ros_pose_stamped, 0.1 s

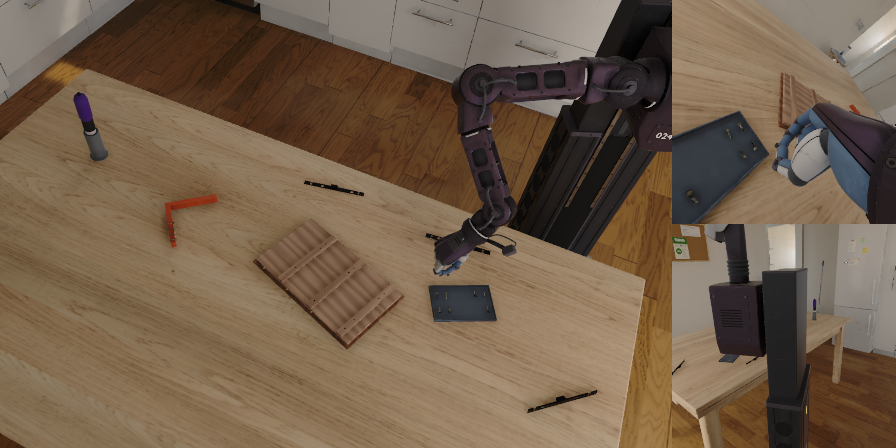R 330 -497 72, 0 0 -100, 36 -93 0, 0, tips 15 34 90, 16 45 91, 6 38 53, -8 36 47, -18 35 43. Base. Camera 1087 -821 1208, -62 5 -79, 1 100 6
pose: {position: {x: 0.3304, y: -0.4966, z: 0.0723}, orientation: {x: 0.983, y: 0.185, z: -0.001, w: 0.000}}
gripper: {position: 0.0000}
thumb: {thumb_x: 0.0149, thumb_y: 0.0343, thumb_z: 0.0899}
index: {index_x: 0.0160, index_y: 0.0447, index_z: 0.0912}
middle: {middle_x: 0.0057, middle_y: 0.0375, middle_z: 0.0531}
ring: {ring_x: -0.0081, ring_y: 0.0358, ring_z: 0.0473}
little: {little_x: -0.0182, little_y: 0.0350, little_z: 0.0430}
base: {forward: 0.0000, left: 0.0000, turn_left: 0.000}

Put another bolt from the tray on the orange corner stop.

pose: {position: {x: 0.3304, y: -0.4969, z: 0.0722}, orientation: {x: 0.983, y: 0.185, z: -0.001, w: 0.000}}
thumb: {thumb_x: 0.0157, thumb_y: 0.0374, thumb_z: 0.0884}
index: {index_x: 0.0169, index_y: 0.0398, index_z: 0.0881}
middle: {middle_x: 0.0057, middle_y: 0.0375, middle_z: 0.0538}
ring: {ring_x: -0.0082, ring_y: 0.0360, ring_z: 0.0470}
little: {little_x: -0.0180, little_y: 0.0350, little_z: 0.0435}
base: {forward: -0.0073, left: -0.0271, turn_left: 0.000}
